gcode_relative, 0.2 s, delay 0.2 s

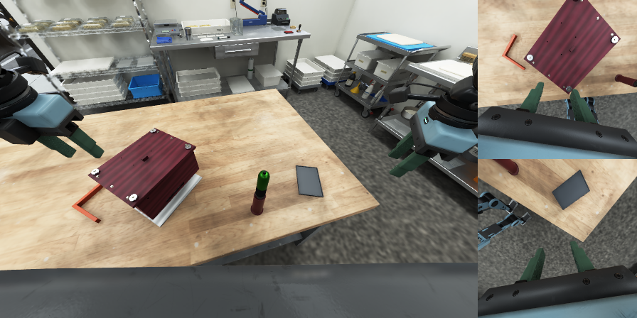R 398 -369 1062, 0 0 -100, 87 -50 0, 50. L 405 327 1102, 12 -1 -99, -5 -100 1, 52. Base. Camera 172 -1 1348, 64 -1 -77, -1 -100 0

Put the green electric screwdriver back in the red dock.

T2 G91 G1 X-1.7 Y10.6 Z-0.8 A-0.2 B2.4 C2.6 S52.4
